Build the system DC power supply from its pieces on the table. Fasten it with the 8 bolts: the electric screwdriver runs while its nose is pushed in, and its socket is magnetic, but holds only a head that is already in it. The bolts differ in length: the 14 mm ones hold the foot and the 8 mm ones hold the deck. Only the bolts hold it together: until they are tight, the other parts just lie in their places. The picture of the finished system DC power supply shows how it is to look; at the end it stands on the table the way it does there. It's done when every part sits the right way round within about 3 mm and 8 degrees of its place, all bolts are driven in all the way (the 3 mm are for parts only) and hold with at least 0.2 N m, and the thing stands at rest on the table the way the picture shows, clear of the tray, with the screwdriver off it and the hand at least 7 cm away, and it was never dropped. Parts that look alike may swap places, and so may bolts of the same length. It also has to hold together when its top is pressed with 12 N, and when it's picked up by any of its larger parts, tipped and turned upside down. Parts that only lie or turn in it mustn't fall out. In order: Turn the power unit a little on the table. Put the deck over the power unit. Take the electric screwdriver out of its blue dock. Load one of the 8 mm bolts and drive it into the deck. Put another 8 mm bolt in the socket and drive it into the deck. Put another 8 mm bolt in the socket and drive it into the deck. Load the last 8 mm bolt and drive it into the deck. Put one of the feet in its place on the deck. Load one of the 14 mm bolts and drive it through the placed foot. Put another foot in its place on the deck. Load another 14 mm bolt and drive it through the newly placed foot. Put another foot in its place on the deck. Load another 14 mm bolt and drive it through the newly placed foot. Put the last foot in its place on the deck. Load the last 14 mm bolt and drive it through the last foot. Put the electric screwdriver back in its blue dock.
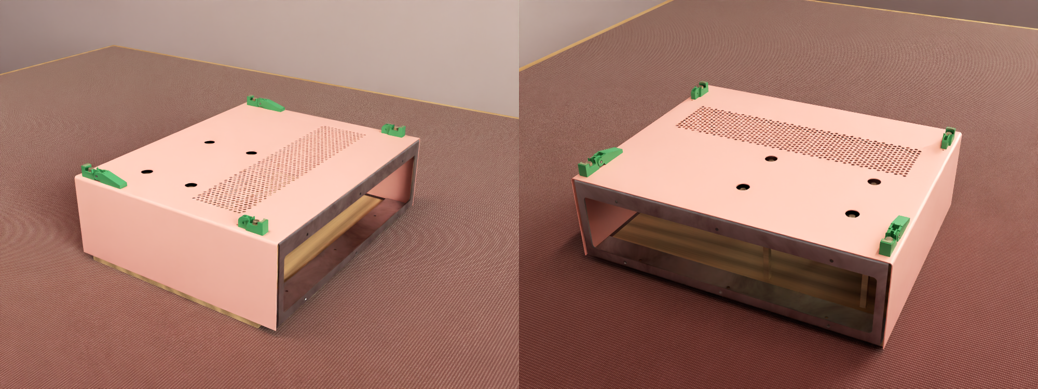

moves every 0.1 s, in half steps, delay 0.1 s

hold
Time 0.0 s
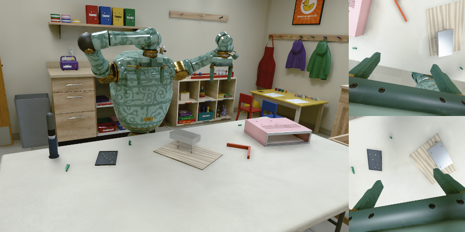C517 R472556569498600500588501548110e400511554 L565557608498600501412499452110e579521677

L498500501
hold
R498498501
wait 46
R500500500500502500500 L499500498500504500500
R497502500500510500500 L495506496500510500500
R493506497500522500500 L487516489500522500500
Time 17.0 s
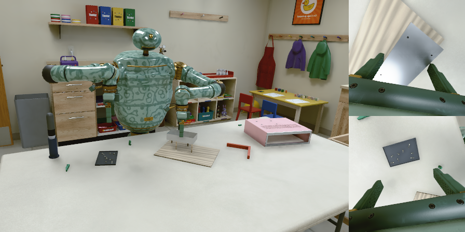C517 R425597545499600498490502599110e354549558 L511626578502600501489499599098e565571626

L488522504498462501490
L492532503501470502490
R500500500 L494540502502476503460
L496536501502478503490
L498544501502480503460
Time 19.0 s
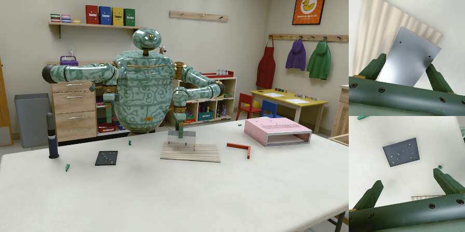C517 R425597545499600498490502599110e354549558 L510628577503600501481500598087e564572625

hold
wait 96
L500502500497496500523
hold
hold
hold
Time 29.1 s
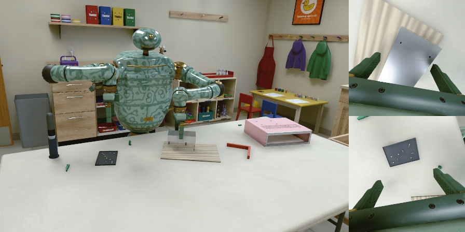C517 R425597545499600498490502599110e354549558 L510628577503600500480501598110e564572625

hold
L500490503
L498476501
L500456500
L500442503
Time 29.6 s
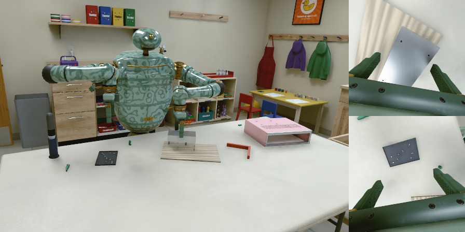C517 R425597545499600498490502599110e354549558 L510623577503600499479501598110e565569625

L500446503
L500458500
L500476500
hold
hold
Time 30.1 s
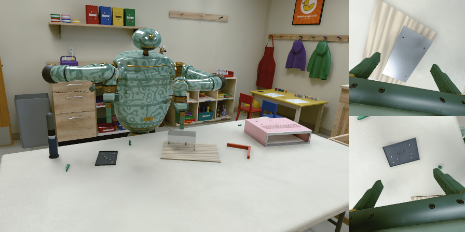C517 R425597545499600498490502599110e354549558 L510614577503600499479501598110e566562624

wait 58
R506500501 L504498499
R514502499 L516498495500502500500
R530508498 L536500489
R550516498 L560504481500502500500
R570522501 L580508474501502502500
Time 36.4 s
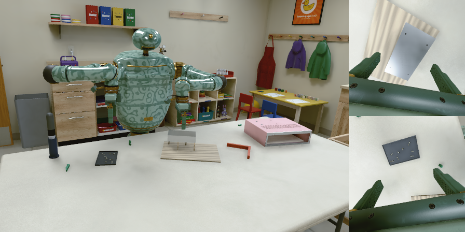C517 R430598545499600498490502599110e360549554 L515614575503600499480501598110e568563627

R582528504 L594510469501504502500
R589532510 L600508467500504500500
R589534514 L601508469500504500500e511520522
R592536515 L602506468500504500500
R596536509 L607504467500504500500
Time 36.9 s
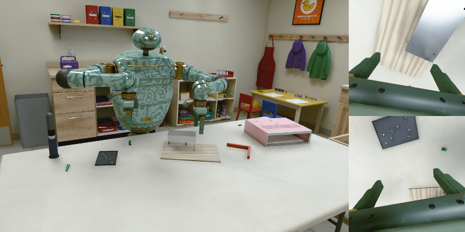C517 R452606547499600498490501599110e382553544 L540617567502600501484499599110e572567633

R596536507 L607504467499504498500
R599536507 L604506469499504498500
R590534509 L593508472499504498500
R572532507 L580508477499504498500
R551526505 L557506483
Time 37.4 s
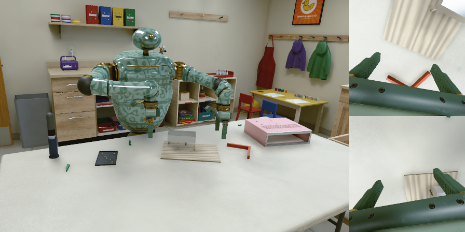C517 R477616549499600499489501599110e406559542 L567619559501600502488499599110e570568631

R531516502 L532504489499502498500
R516508501 L513502493
hold
R500500500
L500498500
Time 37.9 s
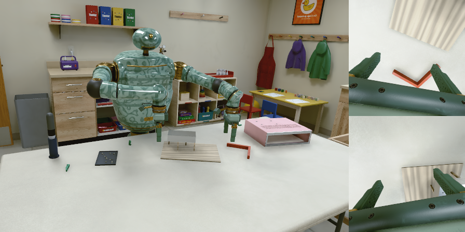C517 R483620549499600498489501599110e411561542 L574620557501600501489499599110e569568630

hold
hold
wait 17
B500503501
B500508501
B501515502
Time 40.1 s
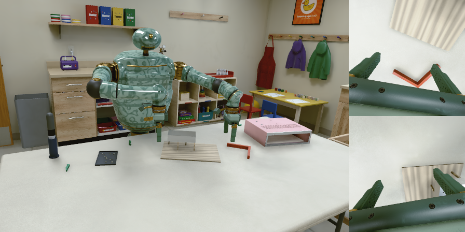C517 R483620549500600498489502599110e412561543 L574620557502600501489499599110e570568630

B501523503
B502530504
B502536505
L501500502 B502542505
B502547506
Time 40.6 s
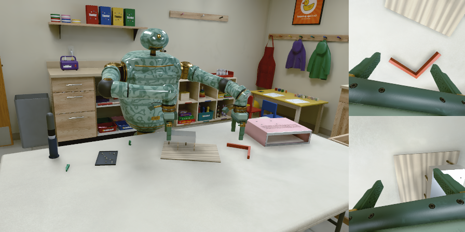C517 R499620556500600498488502599110e429561550 L589620565502600501488499599110e586568640

B503552507
B503557508
B503562508
B503565508
B503567508
